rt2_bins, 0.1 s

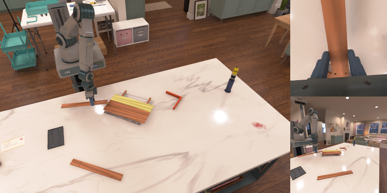R 445 44 80, 5 -2 -100, -96 26 -5, 35. Base. Camera 1443 33 1047, -66 26 -70, 38 92 -1

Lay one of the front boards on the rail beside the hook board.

0 131 146 129 127 127 119 185 128 128 128
